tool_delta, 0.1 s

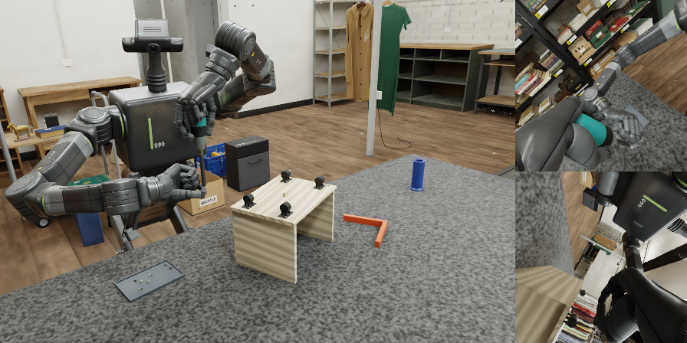R -138 386 900, 96 22 19, -19 -2 98, 0, tips 17 40 106, 19 52 108, 6 45 63, -10 43 56, -22 41 51. L -149 234 890, 0 100 2, 88 -1 48, 29, tips 14 -21 124, 24 -64 125, 7 -65 125, -10 -43 56, -22 -42 51. Base. Camera 600, -2 35 94, 100 4 0

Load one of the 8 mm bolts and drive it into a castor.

R500500500500500500501t503514492i503487491m500500500r500500500l501500501 L503503501500500500485t502472492i498514496m499512495r500500500l500500500 B500500500
